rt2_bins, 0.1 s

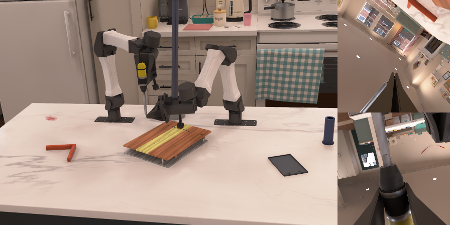R 390 -43 1071, 98 0 -17, 0 100 1, 32. L 394 -30 926, 1 -100 -8, 91 4 -42, 1. Camera 2036 417 1634, -90 -20 -38, -19 98 -6

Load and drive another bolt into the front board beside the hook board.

0 128 128 128 128 128 128 162 128 128 128 128 128 128 255
